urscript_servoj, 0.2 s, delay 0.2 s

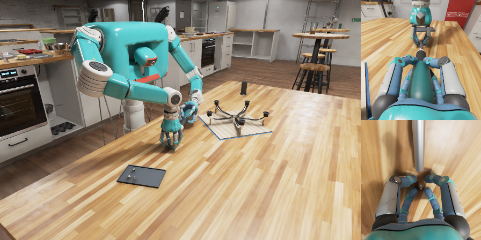R joints 63 47 -84 100 -109 70 -81, 421 -202 13, 0 0 -100, 86 -51 0, 27, tips 0 -20 123, 20 0 123, 0 20 123, -20 0 123. L joints 22 33 -58 100 -74 16 -119, 370 -15 56, 26 -94 -20, -64 -32 69, 25, tips 0 16 122, 16 0 122, 0 -22 122, -23 0 122. Torso joints 450. Base. Camera 930 -890 512, -51 76 -41, 83 56 0
servoj([1.1056, 0.8234, -1.4575, 1.7468, -1.8995, 1.2294, -1.4151]) # right
rq_move(200) # right
set_thumb([0.000, -0.020, 0.123]) # right
set_index([0.020, 0.000, 0.123]) # right
set_middle([0.000, 0.020, 0.123]) # right
set_ring([-0.020, 0.000, 0.123]) # right
servoj([0.3877, 0.5747, -1.0106, 1.7506, -1.2882, 0.2708, -2.0715]) # left
rq_move(205) # left
set_thumb([0.000, 0.016, 0.122]) # left
set_index([0.016, 0.000, 0.122]) # left
set_middle([0.000, -0.022, 0.122]) # left
set_ring([-0.023, 0.000, 0.122]) # left
set_torso([0.450])
set_base([0.000, 0.000, 0.0000])

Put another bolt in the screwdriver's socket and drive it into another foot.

servoj([1.1038, 0.8401, -1.4556, 1.7496, -1.8943, 1.2256, -1.4294]) # right
rq_move(198) # right
set_thumb([0.000, -0.021, 0.123]) # right
set_middle([0.000, 0.021, 0.123]) # right
servoj([0.3882, 0.5699, -1.0097, 1.7470, -1.2875, 0.2713, -2.0738]) # left
rq_move(235) # left
set_thumb([-0.001, -0.002, 0.113]) # left
set_index([-0.010, -0.002, 0.105]) # left
set_middle([-0.004, 0.011, 0.101]) # left
set_ring([0.010, -0.002, 0.101]) # left
set_base([0.000, 0.000, 0.0001])
